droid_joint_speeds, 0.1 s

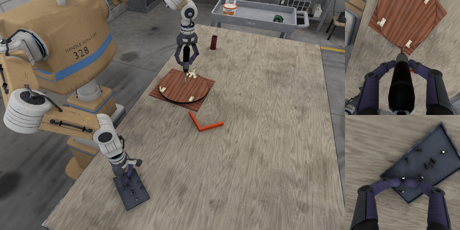R joints 93 41 -127 88 -47 -3 -142, 439 -348 1, 14 3 -99, 16 -99 -1, 8, tips 0 -13 129, 0 12 130. L joints 125 3 -131 67 -65 44 7, 492 171 256, 3 -1 -100, 82 58 2, 24, tips 0 19 146, 0 -21 146. Torso joints 480. Base. Camera 761 -697 824, -25 65 -71, 93 37 1

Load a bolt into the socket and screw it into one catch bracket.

[0.00, 0.00, 0.00, 0.00, 0.00, 0.00, 0.00, 0.98, 0.000, 0.054, 0.005, 0.000, -0.042, 0.009, 0.00, 0.00, 0.00, 0.00, 0.00, 0.00, 0.00, 0.93, 0.000, 0.000, 0.000, 0.000, 0.000, 0.000, 0.000, 0.000, 0.000, 0.00]
